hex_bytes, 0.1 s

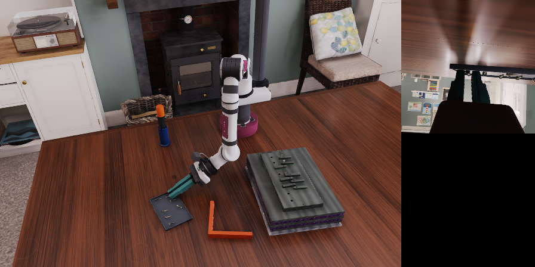R -141 827 789, -83 50 -26, 30 1 -95, 9. Camera 1604, -3 59 81, 100 5 0

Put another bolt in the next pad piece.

800800800800800800C30
